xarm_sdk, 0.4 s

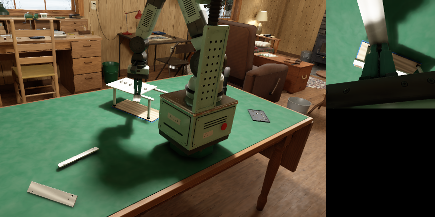R 277 119 945, 0 1 -100, 59 81 0, 7. Camera -661 738 1392, 69 -58 -42, -61 -79 8
arm.set_servo_cartesian([276.7, 118.6, 944.9, 179.9, -0.4, 144.1])
arm.set_gripper_position(62)

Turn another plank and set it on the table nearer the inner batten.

arm.set_servo_cartesian([337.1, 46.3, 954.0, 180.1, -0.2, 117.0])
arm.set_gripper_position(3)
